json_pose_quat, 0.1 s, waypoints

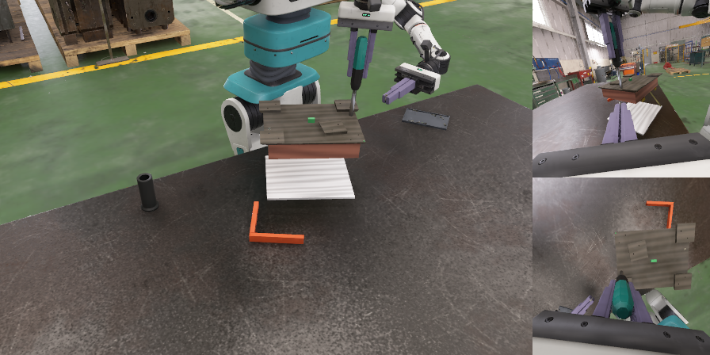R 435 -138 310, -3 -1 -100, -80 -60 3, 27. L 442 15 185, 0 -99 -14, -100 0 -1, 2. Base. Camera 1111 -1067 802, -60 54 -59, 67 74 0
{"right": {"position": [0.435, -0.138, 0.310], "rotation": [0.011, 0.894, -0.448, -0.009], "gripper": 0.027}, "left": {"position": [0.442, 0.015, 0.185], "rotation": [0.463, 0.531, -0.536, 0.464], "gripper": 0.002}, "base": [0.000, 0.000, 0.000]}

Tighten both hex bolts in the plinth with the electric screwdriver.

{"right": {"position": [0.443, -0.135, 0.309], "rotation": [0.002, 0.894, -0.448, 0.002], "gripper": 0.017}, "left": {"position": [0.442, 0.015, 0.184], "gripper": 0.000}}
